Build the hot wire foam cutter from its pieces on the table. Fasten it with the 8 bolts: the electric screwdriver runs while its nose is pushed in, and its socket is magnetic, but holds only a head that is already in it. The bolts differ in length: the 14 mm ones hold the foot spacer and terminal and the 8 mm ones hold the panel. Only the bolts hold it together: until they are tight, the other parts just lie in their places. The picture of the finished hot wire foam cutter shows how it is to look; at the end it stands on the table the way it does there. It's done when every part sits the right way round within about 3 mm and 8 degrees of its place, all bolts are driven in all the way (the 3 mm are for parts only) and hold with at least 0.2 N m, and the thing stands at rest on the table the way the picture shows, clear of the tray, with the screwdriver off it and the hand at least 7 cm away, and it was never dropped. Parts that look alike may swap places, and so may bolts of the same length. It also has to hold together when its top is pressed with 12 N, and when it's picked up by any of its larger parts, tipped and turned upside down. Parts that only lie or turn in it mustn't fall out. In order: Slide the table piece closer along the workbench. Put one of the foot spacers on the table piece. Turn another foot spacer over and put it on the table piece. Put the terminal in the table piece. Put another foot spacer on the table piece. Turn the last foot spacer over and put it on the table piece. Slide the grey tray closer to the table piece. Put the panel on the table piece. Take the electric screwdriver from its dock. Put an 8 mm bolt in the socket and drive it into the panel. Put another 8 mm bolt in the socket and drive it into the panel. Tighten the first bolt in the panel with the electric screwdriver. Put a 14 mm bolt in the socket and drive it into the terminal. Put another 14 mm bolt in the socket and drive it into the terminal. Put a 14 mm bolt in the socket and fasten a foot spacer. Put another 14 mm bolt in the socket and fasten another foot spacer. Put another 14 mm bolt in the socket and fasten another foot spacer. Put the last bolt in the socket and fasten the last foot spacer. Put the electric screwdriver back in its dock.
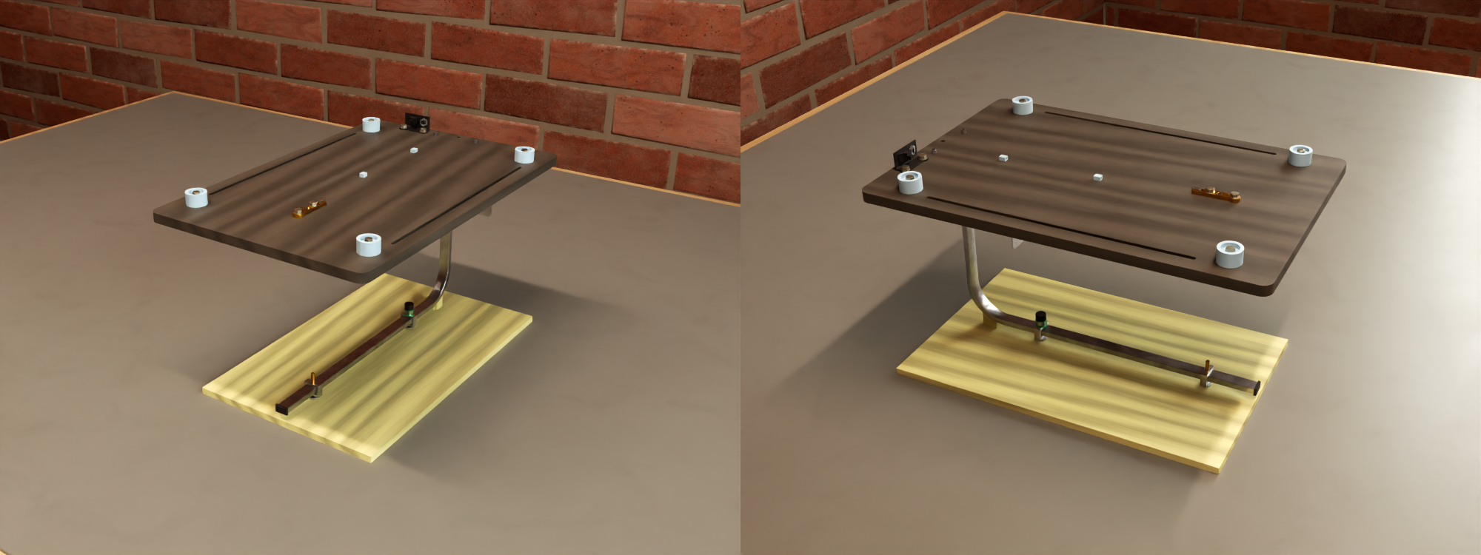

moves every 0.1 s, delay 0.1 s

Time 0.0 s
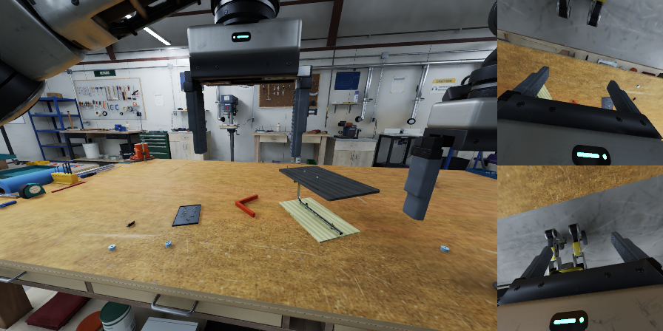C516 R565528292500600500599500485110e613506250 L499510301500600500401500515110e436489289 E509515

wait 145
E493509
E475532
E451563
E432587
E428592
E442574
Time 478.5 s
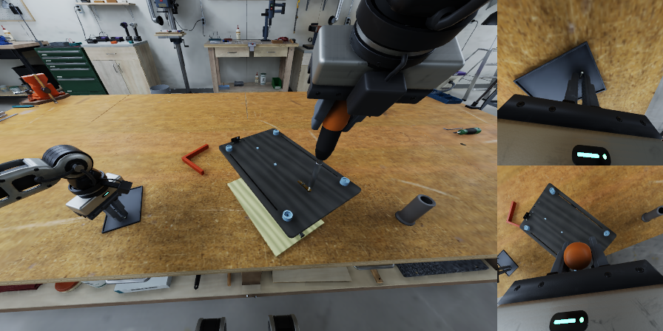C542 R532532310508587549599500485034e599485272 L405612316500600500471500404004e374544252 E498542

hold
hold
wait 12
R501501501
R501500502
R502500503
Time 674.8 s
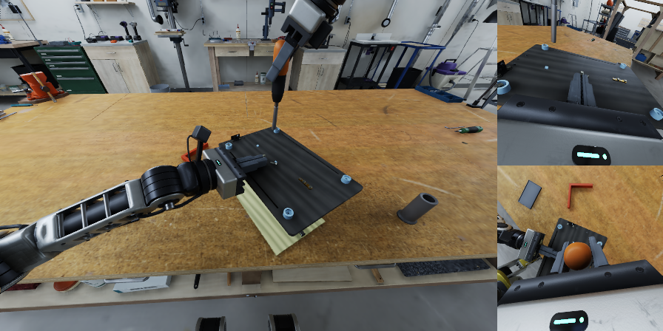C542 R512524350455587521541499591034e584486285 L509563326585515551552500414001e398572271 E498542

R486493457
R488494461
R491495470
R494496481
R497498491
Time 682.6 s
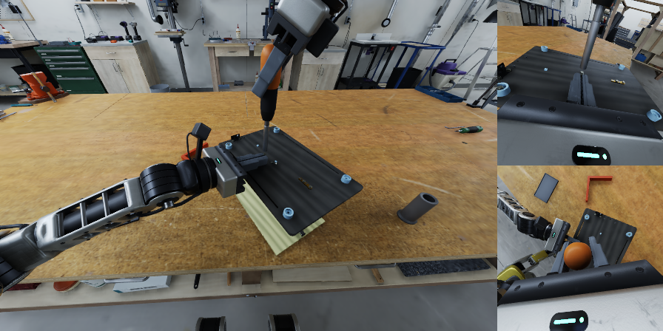C542 R505525327455587520541500591034e590480275 L509562325585515551552500414001e398572271 E498542

R500503500
R500502502
R499502501 L500499500
R498501499
R498501497 L500498499501501499500
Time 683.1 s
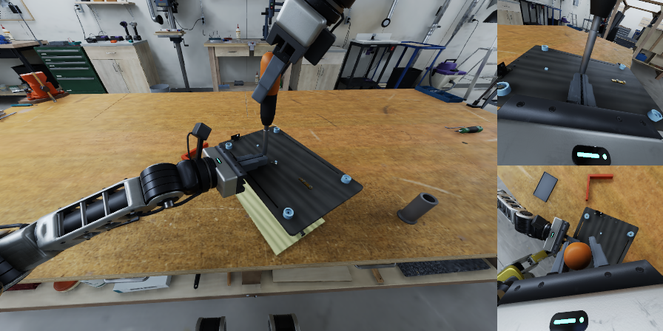C542 R505527327455587520541500591034e590481276 L509562326584516551552500414001e398572271 E498542

R500501496
R502501498
R503501501
R501501502
R499501503
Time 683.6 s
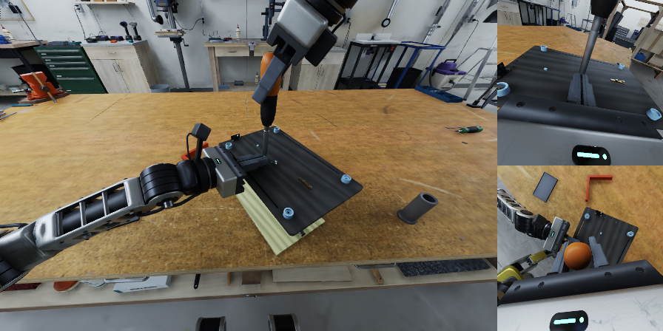C542 R505526326455587521541499591034e590481275 L509562325585516550551500414001e398572272 E498542

R498502501
R499504499
R500505498
R500505499
R500505500 L500497500502500498500
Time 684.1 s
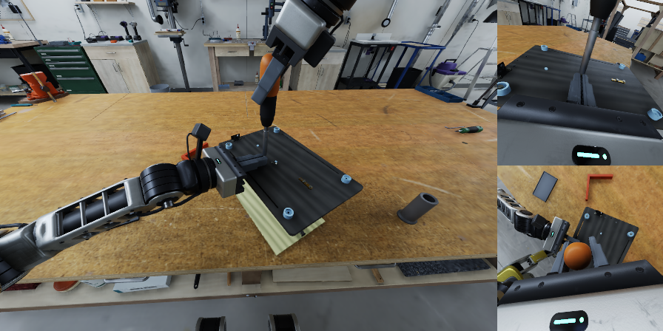C542 R505527327455587520541500591034e590481275 L509563325585516550551500414001e398572271 E498542

R500505500 L500497500503500496500e504512492
R500505500 L501497500504500493500
L501498500504500492500
L501498501504500493500
L501498501504500494500e507515489
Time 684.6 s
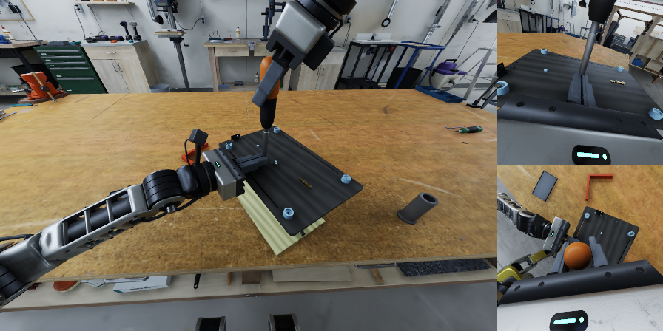C542 R505528327455587520540499591034e590481275 L509562325586507551551500414001e399577268 E498542

R500501500 L500498500503499495500
R500499499
R500498500
hold
R500501500
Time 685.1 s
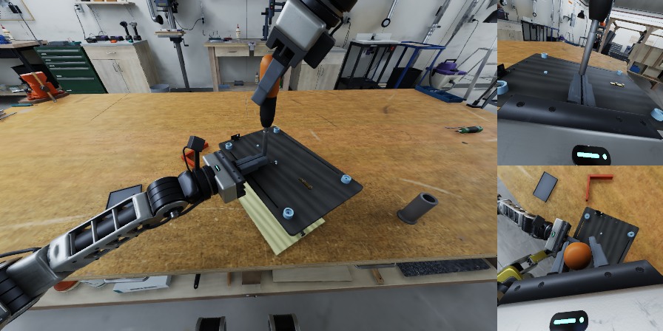C542 R505527327455587520541500591034e590481275 L509562326586500552552500414001e401581264 E498542

hold
hold
hold
hold
hold
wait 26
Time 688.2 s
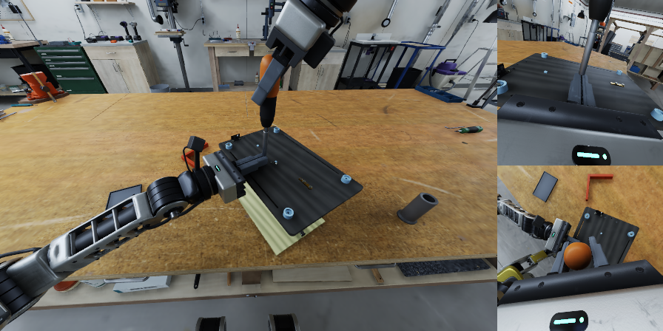C542 R505527327455587520541500591034e590481275 L509562326586500552552500414001e401581264 E498542

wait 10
L500499500500500500514
L500499500500500500511
hold
hold
R500496500 L498501499
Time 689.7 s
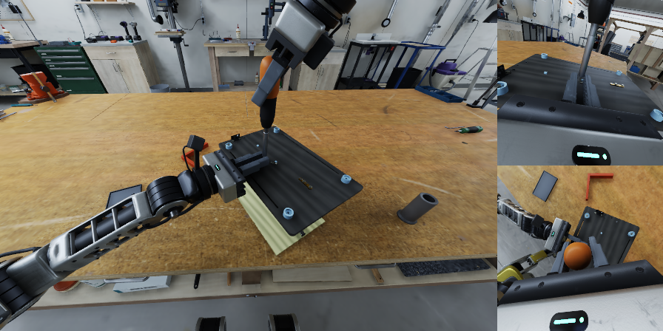C542 R505528327455587520541500591034e590481276 L509562326586500551551500414012e401581264 E498542

R500492500 L494501496
R501487499500497500500 L492500495499500502488
R503483497500490500500 L493499497497500505500
R511484495500485500500 L498498500496500507500
R521490492500483500500 L506498504495500508500
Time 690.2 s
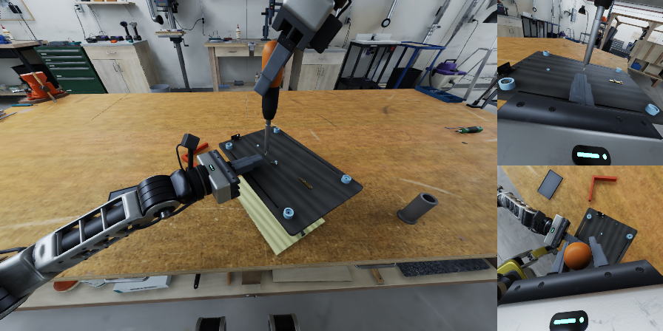C542 R506522326454587516532500595034e590481276 L507562324586506551552500414000e398579264 E498542

R532497489500486500500 L508498505496500508500
R542503486500492500500 L505498503
R547506485 L501500500499500501500
R550508484
R550509485e534522472 L500500500
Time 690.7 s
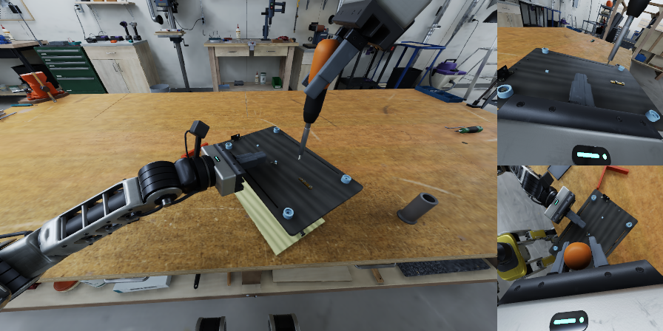C542 R526523319451587508516500599034e604490270 L509561325585515551552500414000e400576270 E498542

R549508486
R542507487
R532506490
R520503494
hold
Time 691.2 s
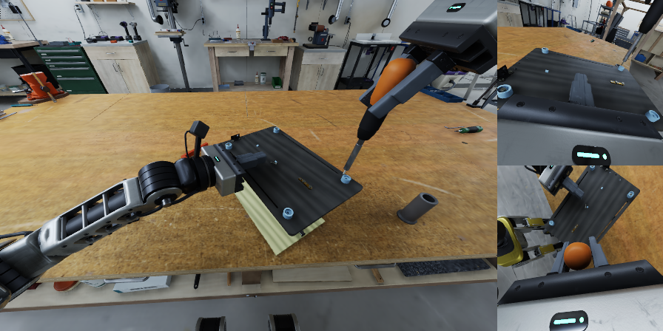C542 R548527313451587508516500599034e619502258 L509561326585515551552500414000e400576269 E498542

hold
R500499500
hold
hold
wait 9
R500501499
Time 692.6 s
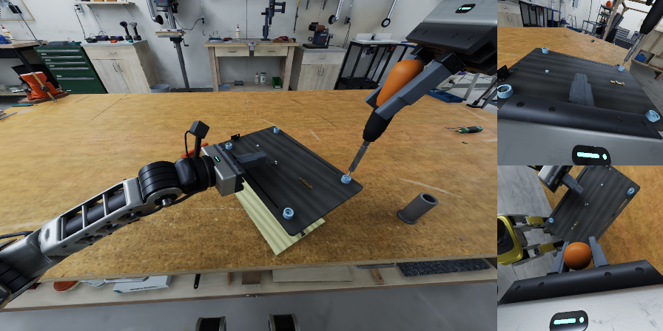C542 R549527312452587508516500599034e620503257 L509561326585515551552500414000e400576269 E498542

R500502497
R500503497
R500503499
R500504500
R500504499
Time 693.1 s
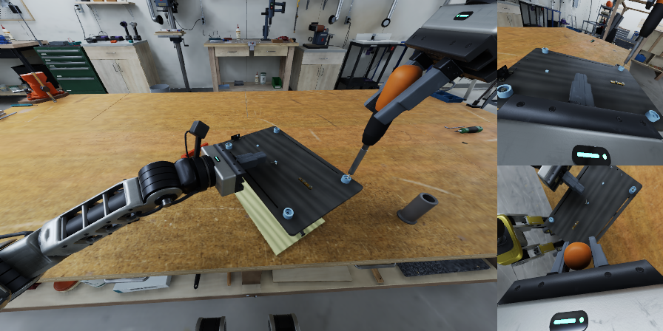C542 R549528312452587508516500599034e620504256 L509561326585515551552500414000e400576269 E498542

R500503499
hold
hold
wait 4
R500501502
R500501503
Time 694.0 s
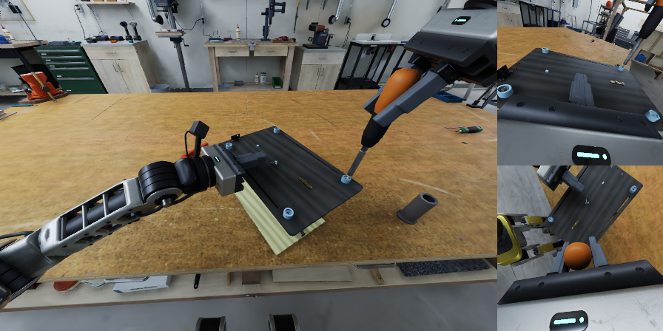C542 R549529312452587508516499599034e621505256 L509561326585515551552500414000e400576270 E498542

R499501504
R499501503
hold
R500500501
hold
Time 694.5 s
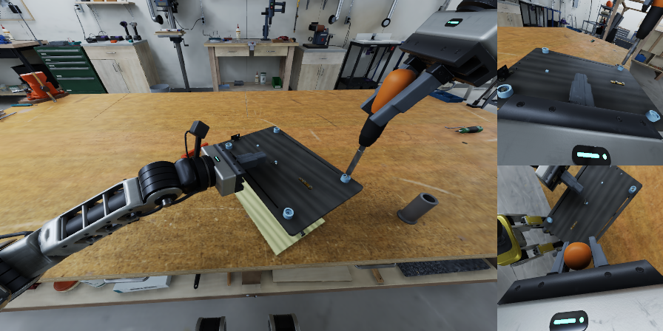C542 R548530313452587508516500599034e620504257 L509561326585515551552500414000e400576269 E498542

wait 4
R500500499
R501501498
R501503497
R501504498
R500503499
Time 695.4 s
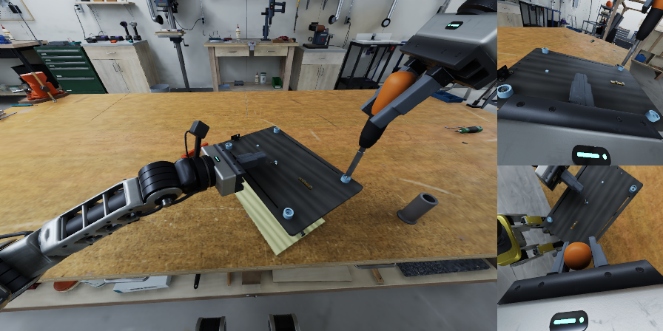C542 R549530312452587508516500599034e621505256 L509561326585515551552500414000e400576269 E498542

R500501500
hold
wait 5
R499501499
R500501499
R502501499
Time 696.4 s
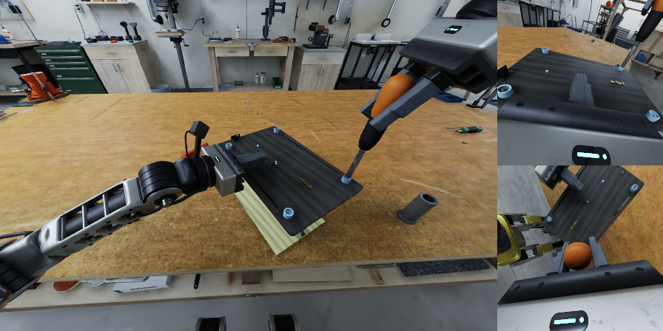C542 R549531312452587508516499599034e621505256 L509561326585515551552500414000e400576270 E498542

R502501501
R501501502
R499501502
R497501501500500500500
R497501499
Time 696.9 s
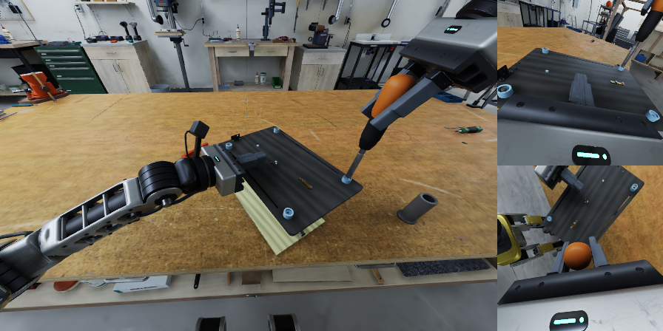C542 R549531312452587508516500599034e621505257 L509561326585515551552500414000e400576270 E498542

R499501497
R501500497
R503500499
R501500501
hold
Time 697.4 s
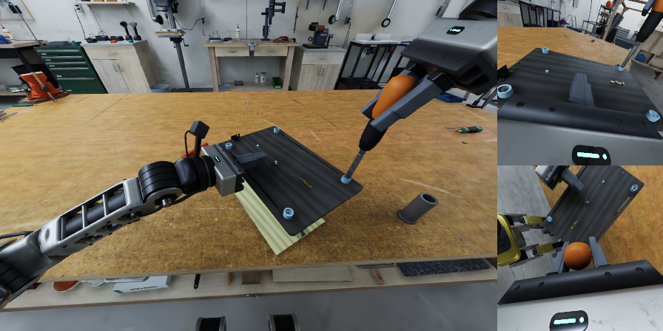C542 R549531312451587508516499599034e621506256 L509561326585515551552500414000e400576269 E498542

R499501501
hold
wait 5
R500502500
R500504500
R500506500
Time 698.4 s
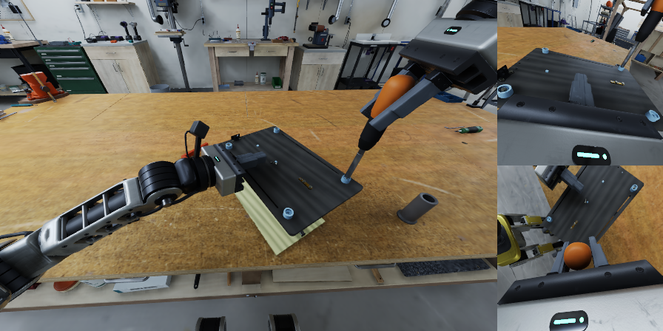C542 R549531312451587508516500599034e621506256 L509561326585515551552500414000e400576270 E498542

R500506500
hold
hold
R500504500
hold
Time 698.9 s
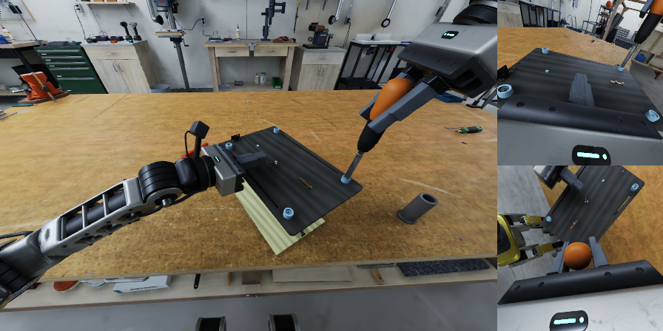C542 R549532312451587508516500599034e621506256 L509561326585515551552500414000e400576270 E498542

hold
hold
hold
hold
hold
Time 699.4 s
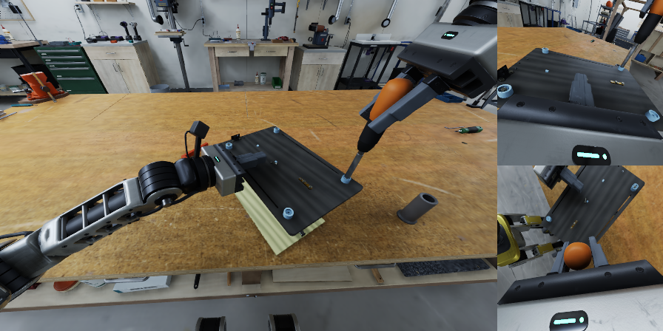C542 R549532312451587508516500599034e621506256 L509561326585515551552500414000e400576270 E498542

hold
hold
hold
R500504500 L500501500
L501503500
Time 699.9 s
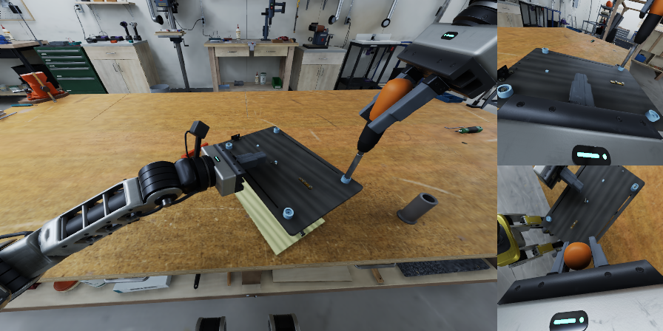C542 R549532312451587508516500599034e621506256 L509561326585515551552500414000e400576270 E498542

L501505500
R500504500 L500507500
L500507501
L500506501
R500504500 L501505500
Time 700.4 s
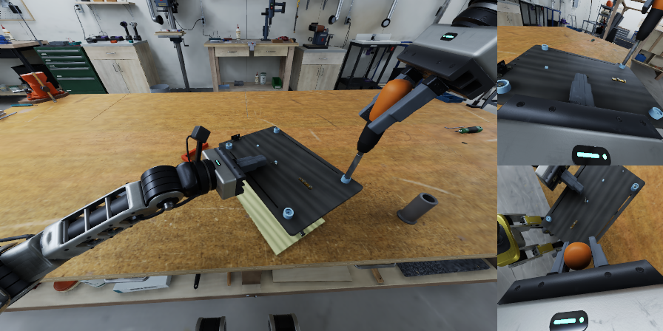C542 R549533312451587508516500599034e621507256 L509564326585515551552500414000e400577268 E498542

hold
L500503500
R500504500
hold
hold
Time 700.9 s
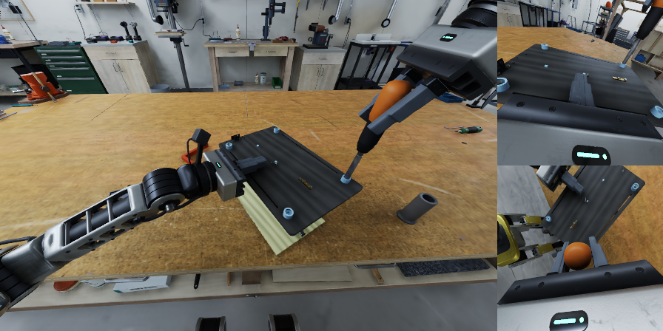C542 R549533312451587508516500599034e621507256 L509564325585514551551500414000e400578268 E498542

R500504500
hold
hold
R500504500
hold
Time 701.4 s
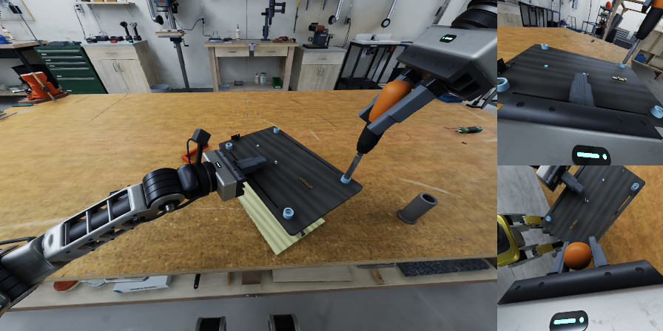C542 R549533312451587508516500599034e622507256 L509564325585514551551500414000e400578268 E498542

hold
R500504500
hold
hold
R500504500
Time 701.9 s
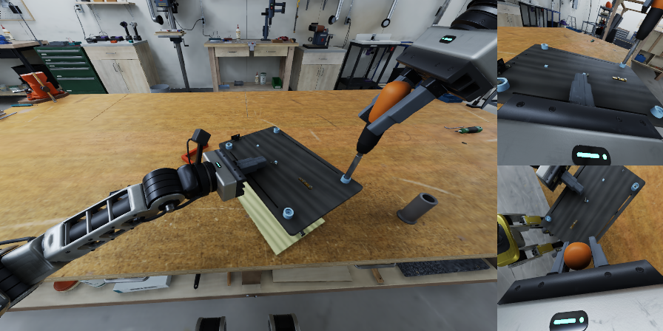C542 R549533312451587508516500599034e622507256 L509564325585514551551500414000e400578268 E498542

hold
hold
hold
hold
hold
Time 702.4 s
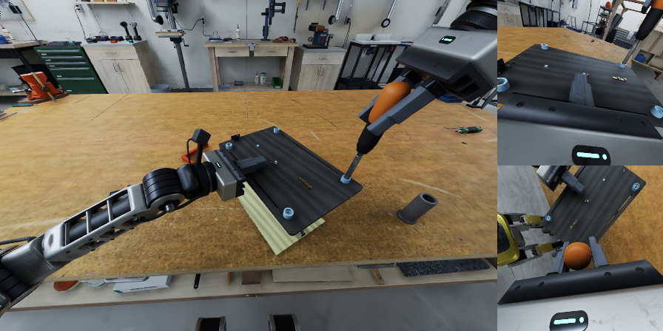C542 R549533312451587508515500599034e622507256 L509564325585514551551500414000e400578268 E498542

hold
hold
hold
hold
hold
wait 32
